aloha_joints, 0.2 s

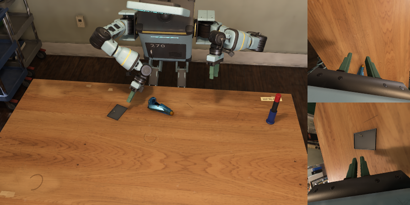R joints 141 19 -129 118 -116 85 26, 516 -178 851, 51 -43 -74, -79 9 -60, 10. L joints 124 64 -66 124 88 -101 118, 467 301 1032, 35 1 -94, 81 -50 30, 40. Torso joints 357. Base. Camera 1875 181 2157, -72 -11 -69, -12 99 -3
[2.157, 1.121, -1.155, 2.164, 1.541, -1.766, 2.060, 0.37, 2.466, 0.328, -2.244, 2.054, -2.028, 1.481, 0.449, 0.09, 0.357, 0.000, 0.000, 0.000]

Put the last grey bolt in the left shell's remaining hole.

[2.146, 1.124, -1.161, 2.168, 1.534, -1.757, 2.060, 0.37, 2.399, 0.398, -2.244, 2.038, -2.099, 1.520, 0.092, 0.09, 0.361, 0.000, 0.000, 0.000]
